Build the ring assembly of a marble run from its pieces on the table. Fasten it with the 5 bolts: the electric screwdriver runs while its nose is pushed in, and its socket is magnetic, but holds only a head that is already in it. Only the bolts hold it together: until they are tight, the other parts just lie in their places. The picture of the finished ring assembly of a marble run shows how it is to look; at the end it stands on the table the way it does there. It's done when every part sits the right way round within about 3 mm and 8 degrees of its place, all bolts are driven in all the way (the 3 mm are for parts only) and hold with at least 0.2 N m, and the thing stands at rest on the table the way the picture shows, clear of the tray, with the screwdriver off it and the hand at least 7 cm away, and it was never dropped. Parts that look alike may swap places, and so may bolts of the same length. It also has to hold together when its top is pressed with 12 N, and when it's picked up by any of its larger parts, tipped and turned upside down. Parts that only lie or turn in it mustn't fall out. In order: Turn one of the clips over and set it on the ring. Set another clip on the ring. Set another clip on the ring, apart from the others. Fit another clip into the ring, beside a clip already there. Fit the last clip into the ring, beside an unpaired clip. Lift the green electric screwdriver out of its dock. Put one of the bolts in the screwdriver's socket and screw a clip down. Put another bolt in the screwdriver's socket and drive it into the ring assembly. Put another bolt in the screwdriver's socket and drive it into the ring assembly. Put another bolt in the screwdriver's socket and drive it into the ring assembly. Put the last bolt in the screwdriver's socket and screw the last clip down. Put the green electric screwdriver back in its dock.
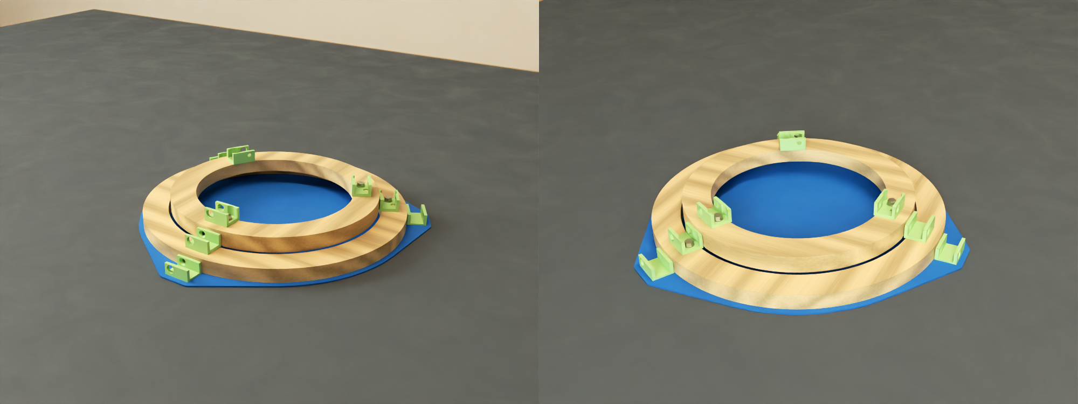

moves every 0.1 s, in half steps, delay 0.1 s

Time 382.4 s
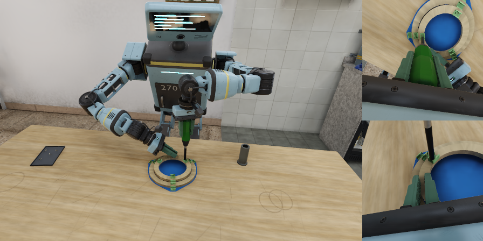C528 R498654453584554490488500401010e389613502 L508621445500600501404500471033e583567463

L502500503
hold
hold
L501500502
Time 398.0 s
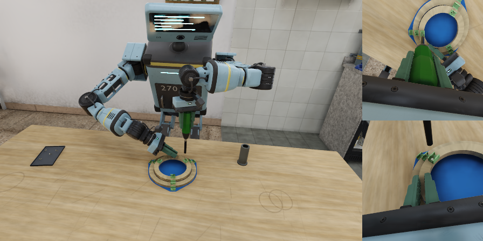C528 R498654453584554490488500401010e389614501 L508612445499600500404500471033e583562463

hold
hold
hold
hold
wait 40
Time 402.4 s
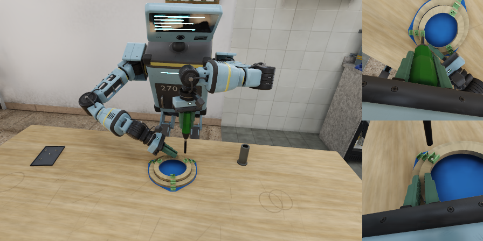C528 R498654453584554490488500401010e389614501 L508612445499600500404500471033e583562463

hold
hold
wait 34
R500502500
R498498501
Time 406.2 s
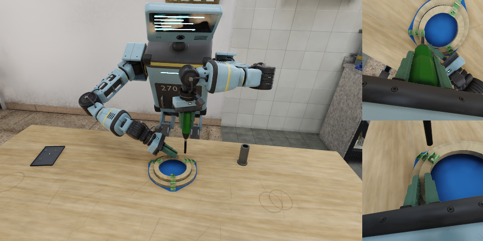C528 R498654453584554490488500401010e389613501 L508612445499600500404500471033e583562463

R494492501
R487480501
R474470504
R450462506
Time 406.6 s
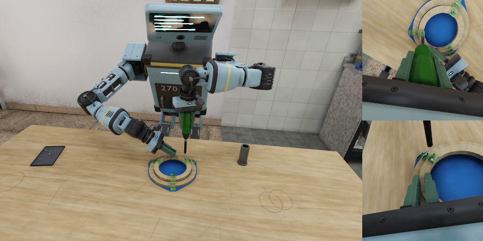C528 R495651453583554490488500401010e386611502 L508612445499600500404500471033e583562463

R428460508503502501500
R416464508507504503500
R411470507512506504500e450460541
R405482505523512507500
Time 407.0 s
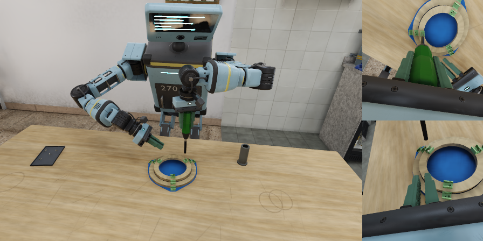C528 R477643455582557490485505401010e374604511 L508612445499600500404500471033e583562463

R401494501531518512500
R397502499535524516500
R395502495536526518500 L500496500
R393504496537528520500
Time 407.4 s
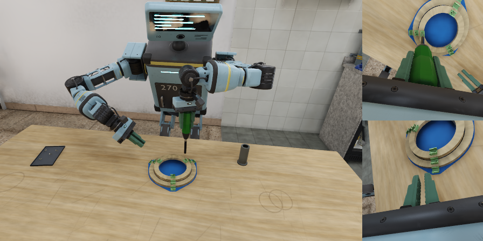C528 R454642454573568492466526410010e366596519 L508612445499600500404500471033e583562463

R393504496536530518500
R391502497535532519500
R394502498533532520500e484468519
R391502497531534521500
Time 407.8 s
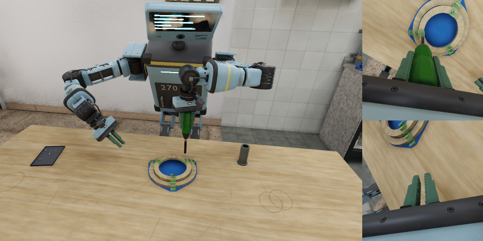C528 R430643453561579496442542430010e362589525 L508612445499600500404500471033e583562463

R392500499531536521500
R394500498528536520500
R393502496527536521500
R390502496525538522500
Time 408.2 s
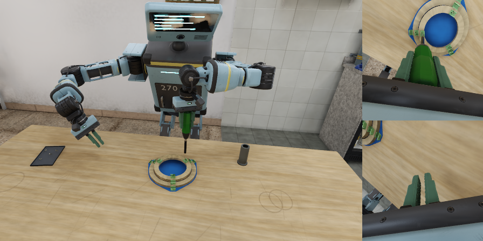C528 R406643453547588499419543460010e360585528 L508612445499600500404500471033e583562463

R390502496525538522500e498482501
R391502497522540522500
R393502496521540523500
R391502497519540524500
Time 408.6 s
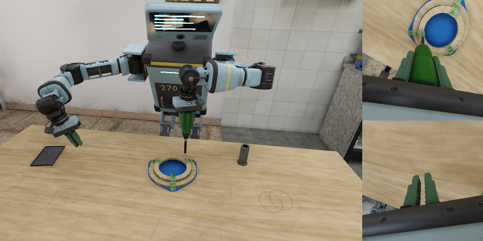C528 R382643452532595503406533494010e360582527 L508612445499600500404500471033e583562463

R393502496517540525500
R391502497514542524500
R394502498513540525500
R400510497510538524500
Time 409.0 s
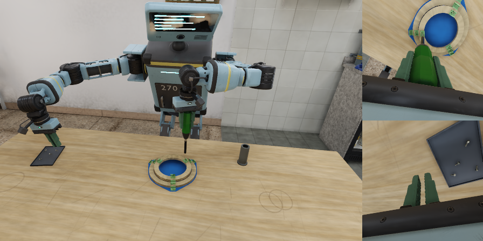C528 R358644451517598507405514527010e361581524 L508612445499600500404500471033e583562463

R412520497508534521500
R432534496506526518500
R456546496503516512500e515510475
R480548498501508506500
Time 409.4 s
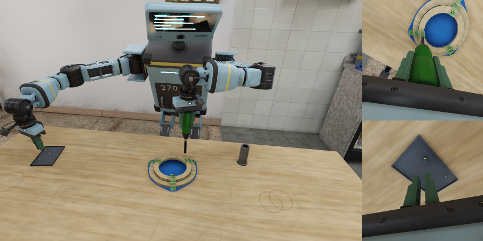C528 R342651451506599510412501547010e365583518 L508612445500600500404500471033e583562463

R495540499
R500530500
R502516499
hold
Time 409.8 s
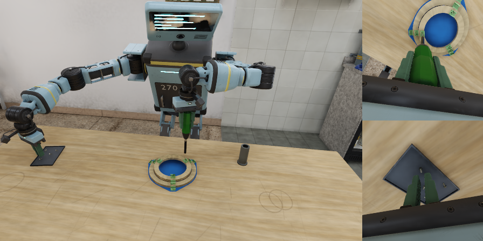C528 R341657451505599510412500548010e366586516 L508612445499600500404500471033e583562463

hold
hold
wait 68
R501504502500504500500
R501508502500510500500
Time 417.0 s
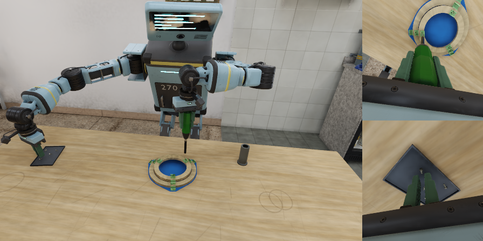C528 R342658451505599509413500549010e366586516 L508612445499600500404500471033e583562463

R501510502500514500500
R503514501500512500500
R503514501500508500500
R500512500
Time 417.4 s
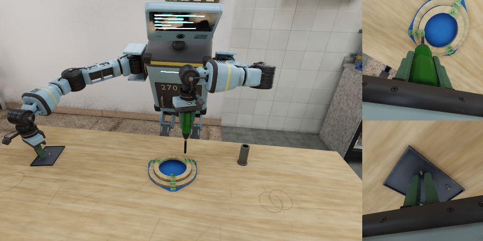C528 R342660451506599509417500556010e366587516 L508612445499600500404500471033e583562463

R498508501
R500506500
hold
hold
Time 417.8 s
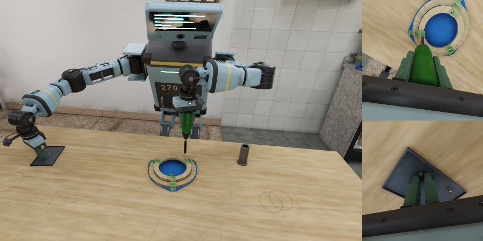C528 R342662451506599509417500556010e366588516 L508612445499600500404500471033e583562463

R500500500500500500490
hold
hold
hold
hold
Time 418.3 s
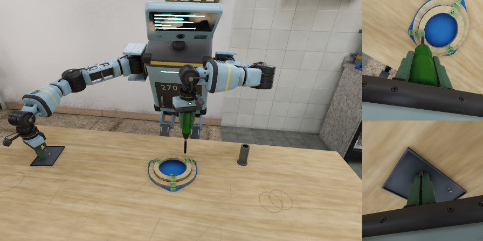C528 R342662451506599509417500556002e366588516 L508612445499600500404500471033e583562463

hold
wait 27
R500494500 L494496506500498500500
R501486502 L485492514
R504468502500498500500 L471484526500496500500
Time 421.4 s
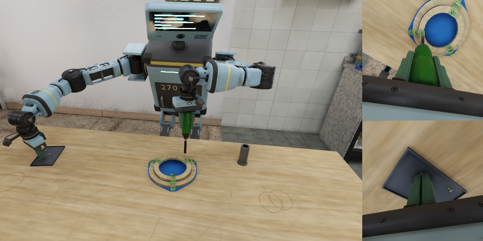C528 R342661451506599509417500556002e366587516 L507612446499600500405500470033e582561463

R508452502499496498500 L457476542500494500500
R534448503497486490500 L446470553500494500500
R563458509493474481500 L437470559500492500500
R584472512490464476500 L436472561500492500500
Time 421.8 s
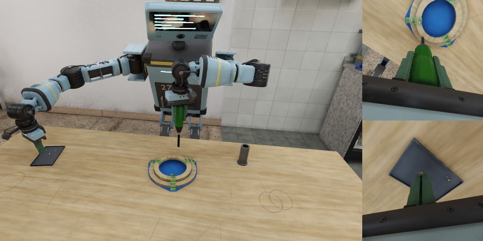C528 R348651451510599508413505549002e362583522 L497607455500600500406500466033e572557462

R598490516488458472500 L440474559500492500500
R607498515486454469500 L451482550500494500500e451478504
R607500515482456469500e490502529 L462494537500496500500
R607500515480456470500 L477502521
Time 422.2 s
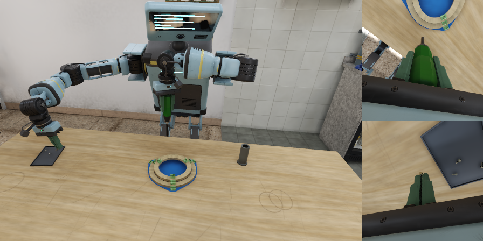C528 R369649455529596504406527518002e359583530 L485603467500600500408500461033e561553463

R607500515478458471500 L492508507
R610502516475458470500
R607498515471460471500
R607498515469460472500
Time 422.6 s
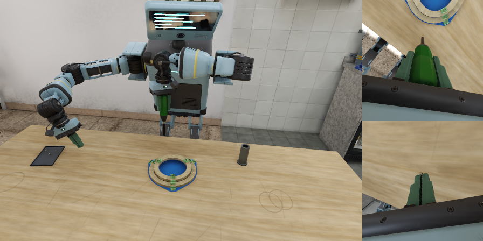C528 R393648459548588500414547482002e358585535 L483604469500600500408500461033e560553462

R607498515467462473500
R606496514466464474500e499510505
R605498516466464474500
R605498516463466473500
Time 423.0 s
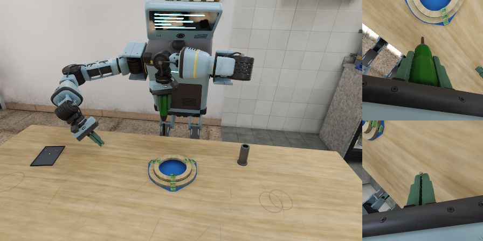C528 R416648462565576496434553446002e358588536 L483604469500600500408500461033e560554462

R607498515461468474500
R605498516460470475500
R604496517458472476500
R603496516455476476500e512532488
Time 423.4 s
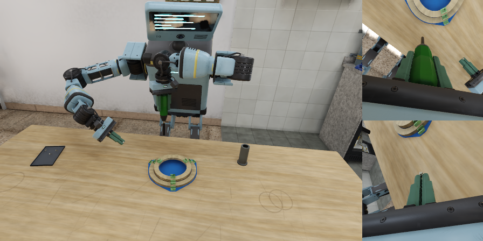C528 R440647466579561493460543419002e360595535 L483604469500600500408500461033e560554462

R604496515455478476500
R599494513457480479500
R594494514458482481500
R585494510465488484500
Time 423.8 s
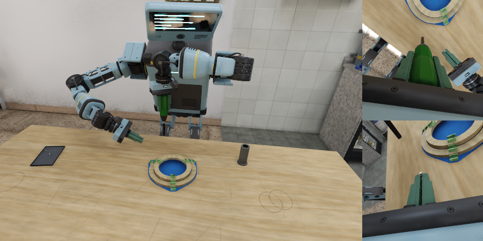C528 R462646469590543490481517403002e364605531 L483604469500600500408500461033e560554462

R576496506474492488500
R562498502484494493500
R548500499491498496500
R532500499
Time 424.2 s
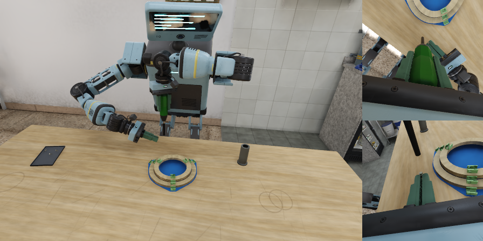C528 R478645471594534489488501401002e370612526 L483604469500600500408500461033e560554462

R519498500
R509500499
hold
hold
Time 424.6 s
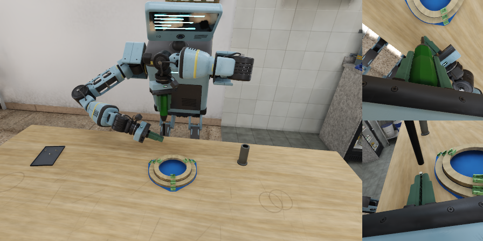C528 R482645470594533488487500401002e371612524 L483604469500600500408500461033e560554462

hold
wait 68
L499504503
L498508504501504502500
L496512505501506502500
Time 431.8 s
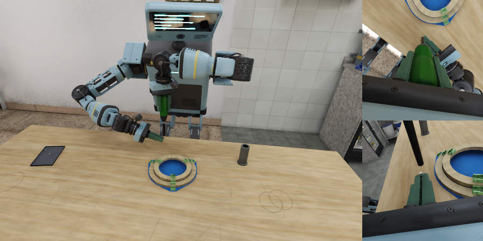C528 R482645470594533488487501401002e371612524 L483605469499600501408500462033e560555462

L494512506500506500500
R500498500 L496510505
Re499494494 L498506501500502500500
L500504500500506500500
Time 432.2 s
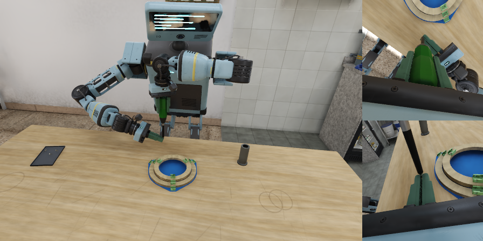C528 R482645470594533488487501401002e370612524 L482608470499600501406500465033e559556462

L502502499500510500500
L501500502500514500500
L498500501500518500500
L498500501500518500500
